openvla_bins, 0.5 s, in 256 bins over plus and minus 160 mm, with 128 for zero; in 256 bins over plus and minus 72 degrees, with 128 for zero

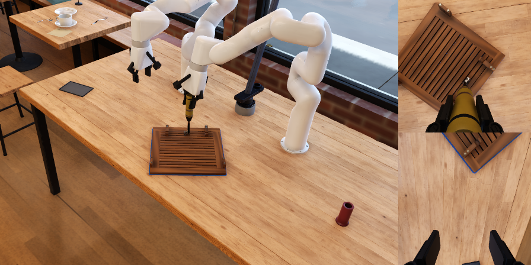R -256 -256 1824, -6 80 60, -61 45 -65, 70. L -40 -133 1742, -24 86 45, -63 -49 60, 33. Camera 1137, 6 -80 -60

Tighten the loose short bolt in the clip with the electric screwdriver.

128 128 128 128 128 128 201 128 132 131 128 128 128 0
